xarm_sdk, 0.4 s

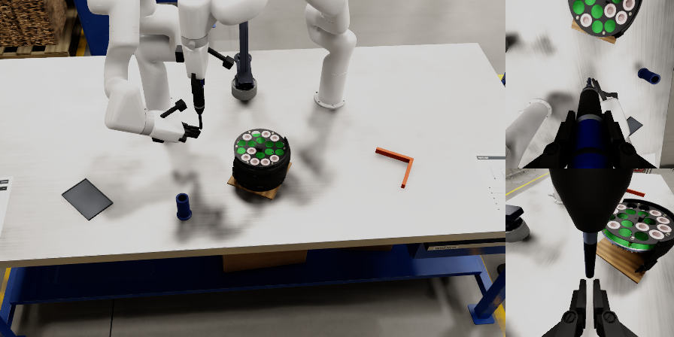R 356 -196 148, -22 83 -50, 97 26 0, 8. L 350 -163 344, 0 0 -100, 98 -17 0, 34. Camera 1558 -116 1337, -65 7 -75, 8 100 2
right.set_servo_cartesian([356.4, -196.1, 148.0, -179.7, -59.7, 104.7])
right.set_gripper_position(77)
left.set_servo_cartesian([349.9, -163.2, 343.8, -179.9, 0.2, 80.0])
left.set_gripper_position(327)

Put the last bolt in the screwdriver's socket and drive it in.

right.set_servo_cartesian([368.8, -248.8, 147.4, -179.7, -59.7, 104.7])
right.set_gripper_position(86)
left.set_servo_cartesian([350.9, -158.1, 346.0, -179.9, 0.2, 78.5])
left.set_gripper_position(0)
